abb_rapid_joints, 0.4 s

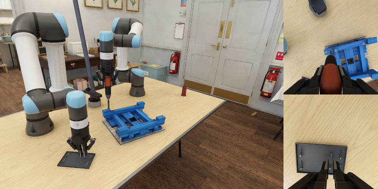R joints -13 5 135 140 89 35, 467 -371 48, -1 1 -100, 74 68 0, 10. L joints 52 4 97 101 90 22, 272 -68 271, 0 0 -100, 50 87 0, 36. Camera 1106 -685 624, -62 69 -38, 73 68 4
T_ROB_R: MoveAbsJ [-12.8,4.6,135.0,139.5,89.3,34.6], vmax, fine, tool0;
T_ROB_R: g_MoveTo 10.0;
T_ROB_L: MoveAbsJ [51.9,4.0,97.2,101.2,89.9,21.9], vmax, fine, tool0;
T_ROB_L: g_MoveTo 36.2;

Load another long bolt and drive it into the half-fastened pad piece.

T_ROB_L: MoveAbsJ [52.2,3.9,98.1,102.0,90.4,22.2], vmax, fine, tool0;
T_ROB_L: g_MoveTo 0.9;
